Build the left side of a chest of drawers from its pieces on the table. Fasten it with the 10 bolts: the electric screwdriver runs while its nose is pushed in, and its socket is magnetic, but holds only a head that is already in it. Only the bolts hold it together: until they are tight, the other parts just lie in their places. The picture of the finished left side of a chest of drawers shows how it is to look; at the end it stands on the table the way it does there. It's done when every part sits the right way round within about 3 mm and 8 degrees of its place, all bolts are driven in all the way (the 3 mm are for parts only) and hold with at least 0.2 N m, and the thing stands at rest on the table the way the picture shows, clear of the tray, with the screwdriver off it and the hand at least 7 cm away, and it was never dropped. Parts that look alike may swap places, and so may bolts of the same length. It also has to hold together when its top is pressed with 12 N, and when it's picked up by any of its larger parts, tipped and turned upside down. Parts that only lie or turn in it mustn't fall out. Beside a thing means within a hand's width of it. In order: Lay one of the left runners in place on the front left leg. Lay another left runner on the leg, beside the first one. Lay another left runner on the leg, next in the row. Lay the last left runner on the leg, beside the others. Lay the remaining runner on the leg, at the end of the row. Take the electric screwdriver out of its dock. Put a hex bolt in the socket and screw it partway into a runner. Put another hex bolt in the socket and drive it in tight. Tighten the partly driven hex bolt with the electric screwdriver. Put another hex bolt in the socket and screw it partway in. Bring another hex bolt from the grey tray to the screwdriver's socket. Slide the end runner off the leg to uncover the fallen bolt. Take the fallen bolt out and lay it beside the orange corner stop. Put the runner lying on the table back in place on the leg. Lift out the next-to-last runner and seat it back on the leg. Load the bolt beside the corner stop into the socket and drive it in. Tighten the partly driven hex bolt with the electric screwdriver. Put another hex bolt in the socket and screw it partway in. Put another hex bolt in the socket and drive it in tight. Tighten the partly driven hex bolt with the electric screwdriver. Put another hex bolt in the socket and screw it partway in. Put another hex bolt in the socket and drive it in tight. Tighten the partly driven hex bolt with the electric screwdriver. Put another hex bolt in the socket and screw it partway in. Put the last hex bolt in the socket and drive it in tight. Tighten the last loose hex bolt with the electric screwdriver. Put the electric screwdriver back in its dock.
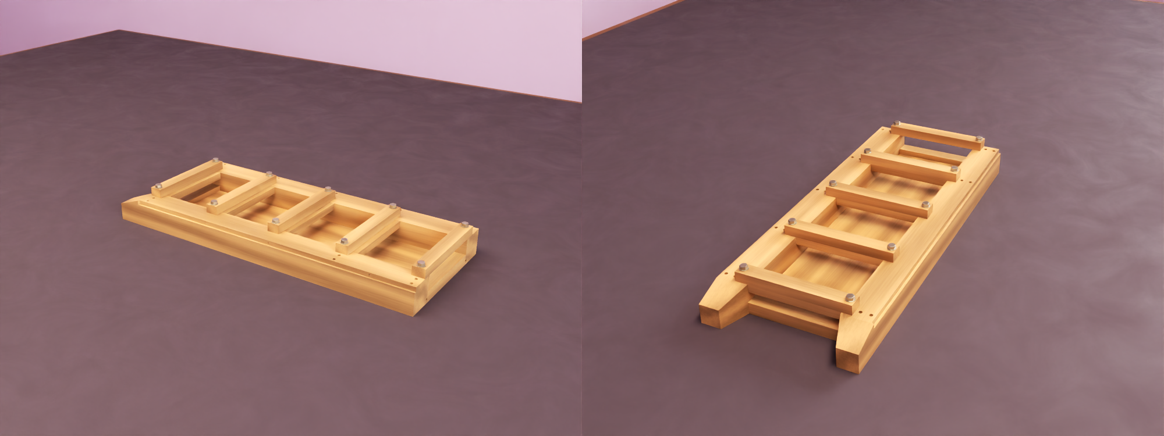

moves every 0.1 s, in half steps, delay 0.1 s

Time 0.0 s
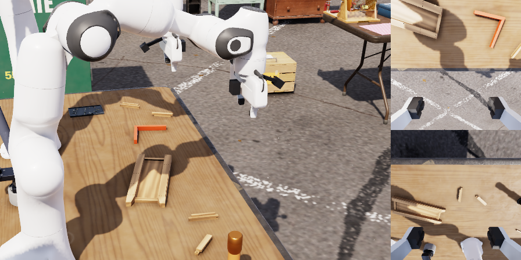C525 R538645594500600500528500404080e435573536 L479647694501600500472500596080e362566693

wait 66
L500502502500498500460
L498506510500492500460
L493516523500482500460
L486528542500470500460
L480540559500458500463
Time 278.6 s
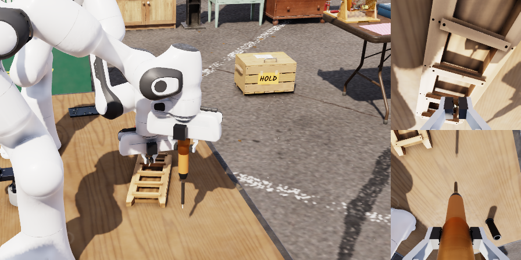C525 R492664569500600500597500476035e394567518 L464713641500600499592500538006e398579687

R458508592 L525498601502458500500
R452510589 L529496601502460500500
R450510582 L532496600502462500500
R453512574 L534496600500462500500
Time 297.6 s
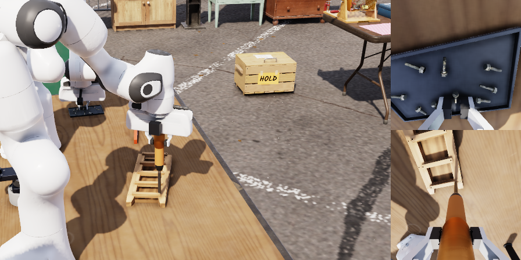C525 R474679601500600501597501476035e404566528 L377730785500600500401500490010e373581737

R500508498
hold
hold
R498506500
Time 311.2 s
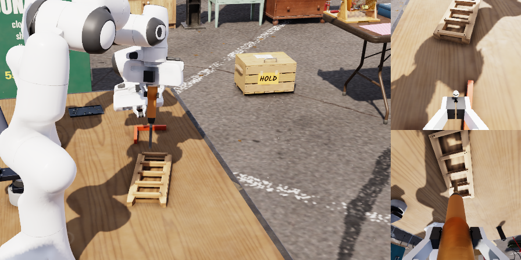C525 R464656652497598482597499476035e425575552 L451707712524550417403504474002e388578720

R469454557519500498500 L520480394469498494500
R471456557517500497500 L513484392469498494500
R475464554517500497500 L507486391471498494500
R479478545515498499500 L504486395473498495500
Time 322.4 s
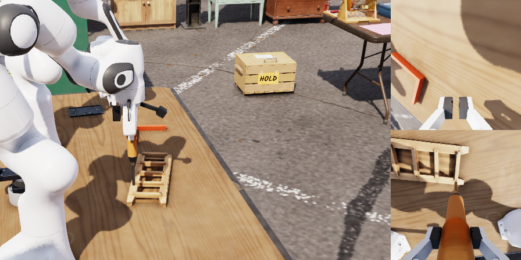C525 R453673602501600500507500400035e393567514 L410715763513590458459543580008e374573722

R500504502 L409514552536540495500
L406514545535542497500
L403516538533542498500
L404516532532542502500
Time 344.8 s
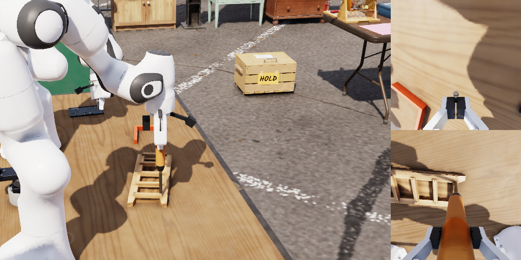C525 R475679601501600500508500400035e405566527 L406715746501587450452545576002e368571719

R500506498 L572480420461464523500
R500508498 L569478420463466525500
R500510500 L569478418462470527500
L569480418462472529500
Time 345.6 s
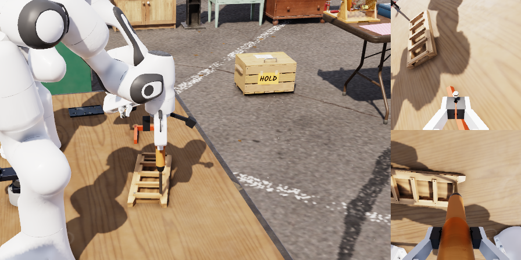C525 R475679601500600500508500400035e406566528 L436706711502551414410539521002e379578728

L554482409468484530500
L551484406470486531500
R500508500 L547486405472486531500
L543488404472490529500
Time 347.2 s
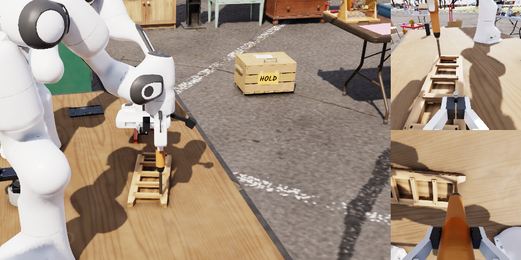C525 R475680601500600500508500400035e406566528 L455701669503514401400500497002e395590735

hold
hold
R500510498
hold
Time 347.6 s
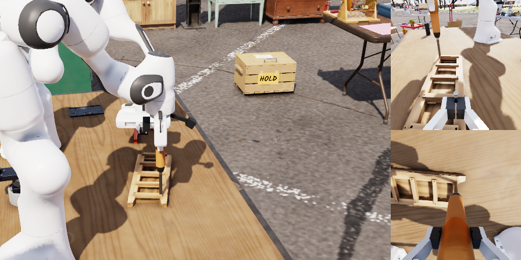C525 R475680601500600500508500400035e406566528 L455701669503514401400500497002e395590735

R500508500
hold
R498508500
R498508498502500498500
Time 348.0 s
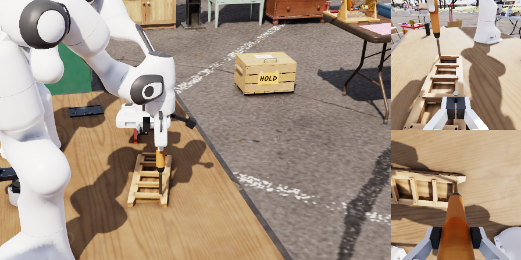C525 R475680601500600500508500400035e406566528 L455701669503514401400500497002e395590735

hold
hold
R500510500
hold
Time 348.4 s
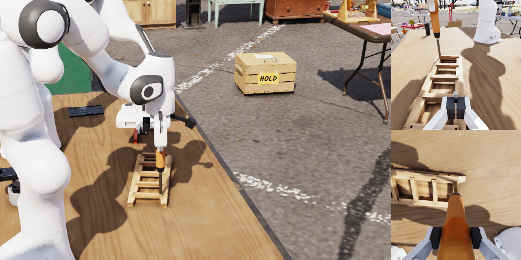C525 R475680601500600500508500400035e406566528 L455701669503514401400500497002e395590735

hold
hold
hold
hold
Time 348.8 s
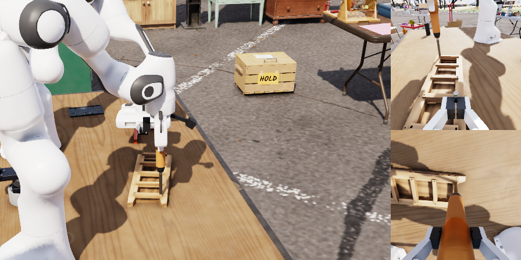C525 R475680601500600500508500400035e406566528 L455701669503514401400500497002e395590735

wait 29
R498508500
R491502502499500494500
R480494506496500487500
R461496511494500478500
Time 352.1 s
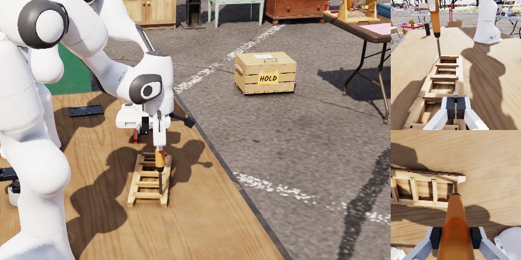C525 R473679602505600499508498400035e404566527 L455701669503514401400500497002e395590735

R446504514492500470500
R439510519488498467500
R441514519488498467500
R446516518490498469500
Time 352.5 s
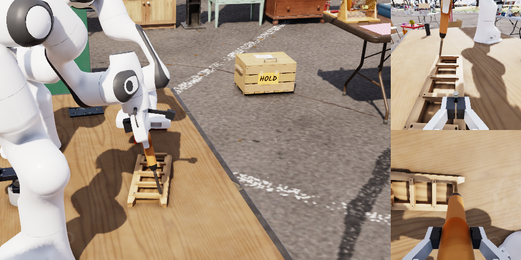C525 R462681605531595490505488401035e395567527 L455701669503514401400500497002e395590735

R450516517492498470500
R467508512494498480500
R487496506
R498488502
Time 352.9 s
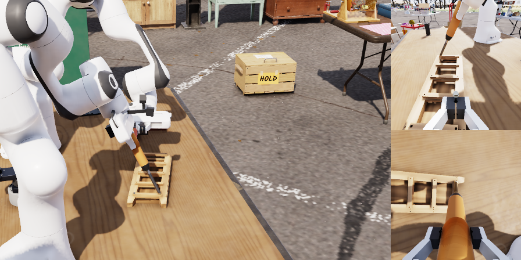C525 R454683608545588486504482402035e392568529 L455701669503514401400500497002e395590735

R497484506500498502500
R492472511495490505500
R489460514492480511500
R487450524491468517500
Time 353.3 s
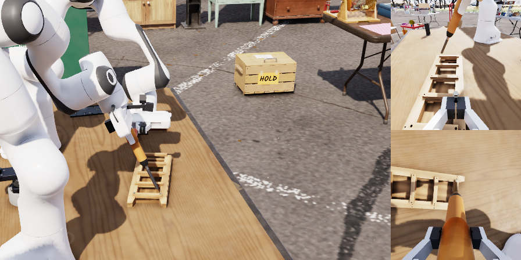C525 R453677610542590487513480403035e390568526 L455701669503514401400500497002e395590735

R485444534488458522500
R489436547487452524500
R497434558489448526500
R503438568491448525500
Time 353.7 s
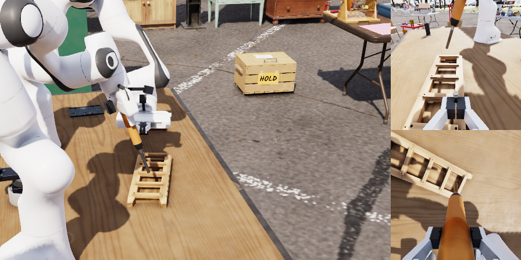C525 R451665619529595491550477416035e393567523 L455701669503514401400500497002e395590735

R508446577493452523500
R508452585496456522500
R509456589498458520500
R510460596501460516500
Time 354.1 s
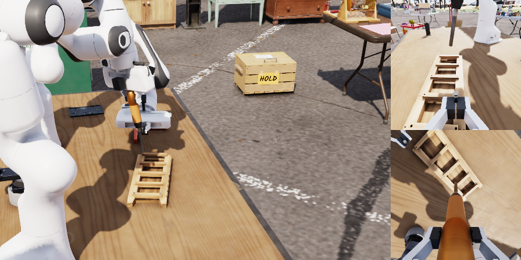C525 R452654637515599495579485440035e404567532 L455701669503514401400500497002e395590735

R512466598501464515500
R510470598502466513500
R508470593504468513500
R507476581504472511500
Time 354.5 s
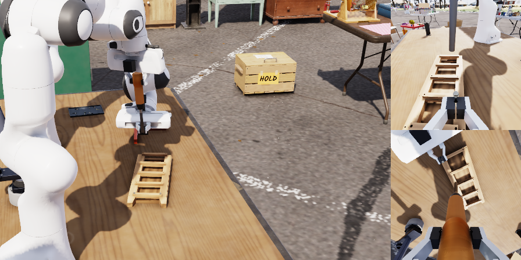C525 R454647657505600498593495464035e417571546 L455701669503514401400500497002e395590735

R506488566504476509500
R501500549503484505500
R500510531502492502500
R499512514502496502500
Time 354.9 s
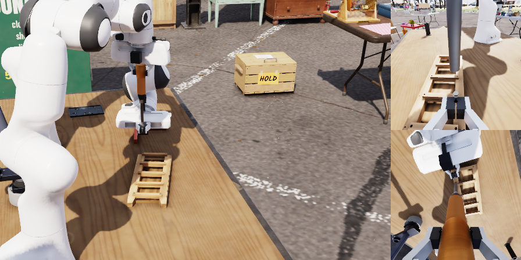C525 R455647668500600500597500476035e423575554 L455701669503514401400500497002e395590735

R501510504
hold
R500500500
hold
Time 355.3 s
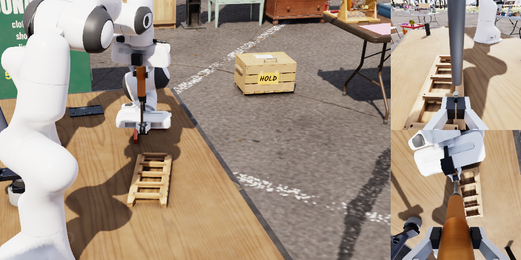C525 R455648669499600501597501477035e424576555 L455701669503514401400500497002e395590735

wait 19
R500502500
R502512500
R502520498
R500518498
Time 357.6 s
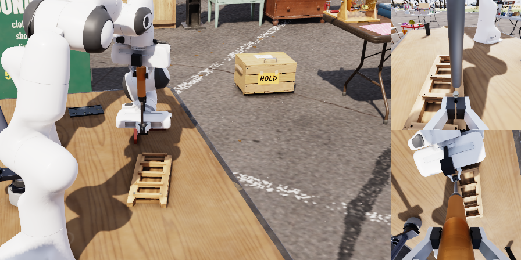C525 R455650669499600501597501477035e424576555 L455701669503514401400500497002e395590735

R500510500
R500506500
R500504500
R500504500
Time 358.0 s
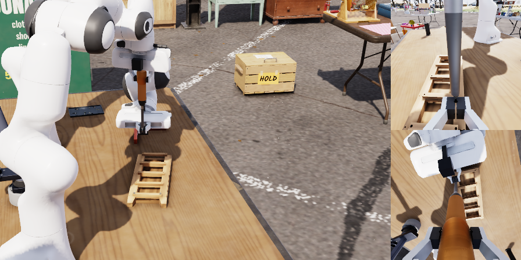C525 R455653669499600501597501477035e424576555 L455701669503514401400500497002e395590735

R500502500500504500500
R500502500500518500500
R500502500500532500500
R500502500500538500500
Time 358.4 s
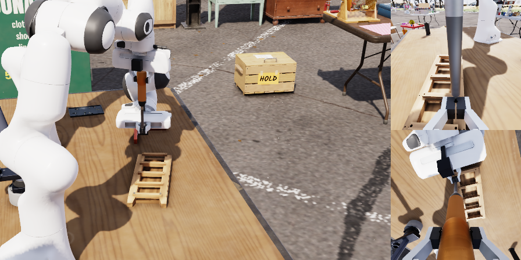C525 R455653669499600501595501467035e424576556 L455701669503514401400500497002e395590735

R500502500500538498500
R500502500500538500500
R500502498500538500500
R500502498500538500500
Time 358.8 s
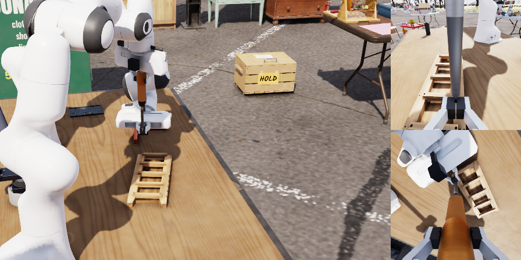C525 R455653669499600501581501441035e423576556 L455701669503514401400500497002e395590735

R498502500500536498500
R500502500500536500500
R500500500500538500500
R500502500500538500500
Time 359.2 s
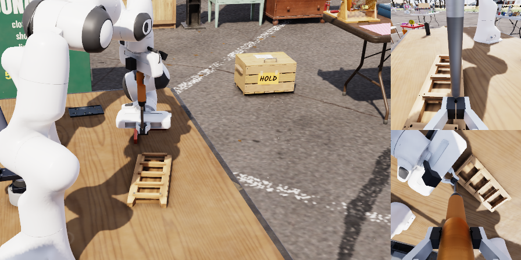C525 R455653669500600501561501421035e423576556 L455701669503514401400500497001e395590735

R500502500500538498500
R500502500500538500500
R500500500500538500500
R500500500500538500500
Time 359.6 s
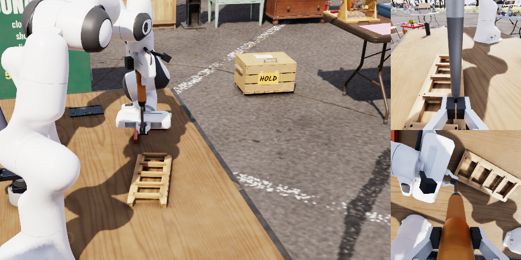C525 R455653669500600501535501406035e422576556 L455701669503514401400500497002e395590735

R500500500500538498500
R500502500500538500500
R500502500500532500500 L500498500
R500502500500510500500
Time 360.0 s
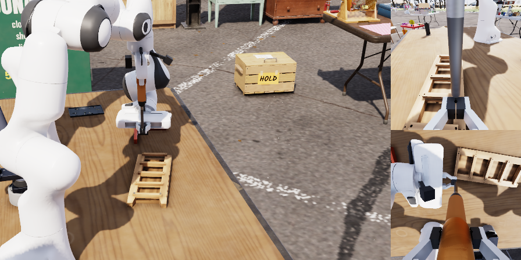C525 R455653669500600501506501400035e422576556 L455701669503514401400500497001e395590735

R500502500500492498500
hold
R502502500500496500500
hold
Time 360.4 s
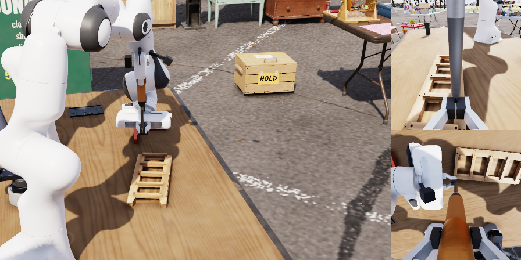C525 R455653669501600501507501400035e422576556 L455701669503514401400500497002e395590735

R500502500
hold
hold
hold
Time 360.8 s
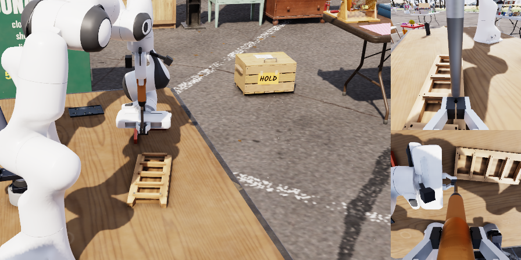C525 R455653669500600500508500400035e422576556 L455701669503514401400500497002e395590735

hold
R500502500500492500500
R500502500500478500500
R500502500500466500500
R500500500500460500500
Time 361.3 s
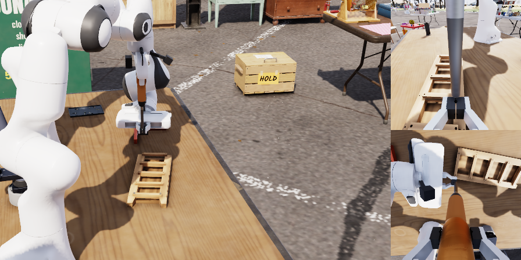C525 R455653669500600501522500403035e422576556 L455701669503514401400500497001e395590735

R500500500500460500500
R500500500500462500500
R500500500500462500500
R502498500500462500500
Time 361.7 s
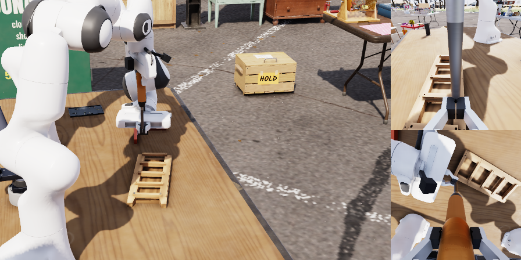C525 R455654669500600501550500414035e423576556 L455701669503514401400500497001e395590735

R502498500500462500500
R500498500500462500500
R500498500500462500500
R500498500500462500500
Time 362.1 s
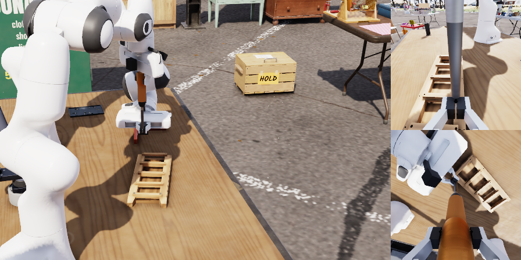C525 R455654669500600501573501432035e423576556 L455701669503514401400500497001e395590735

R500498500500462500500
R500498500500462500500
R500498502500462500500
R500498500500464500500
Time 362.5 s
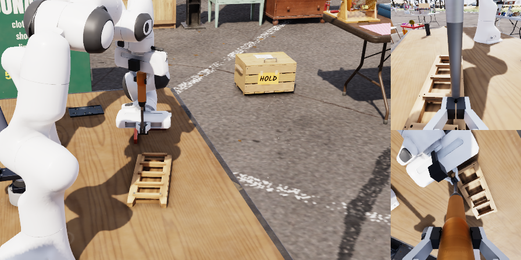C525 R455654669500600501590501457035e424576556 L455701669503514401400500497002e395590735

R500498500502464500500
R500498500502462500500
R500498502500472500500
R500498502500496500500
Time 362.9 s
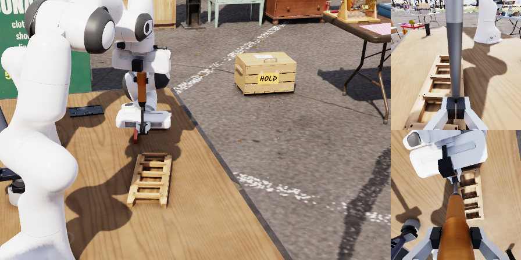C525 R455654669500600501598501481035e424576556 L455701669503514401400500497001e395590735

R500500500500510500500
hold
hold
hold
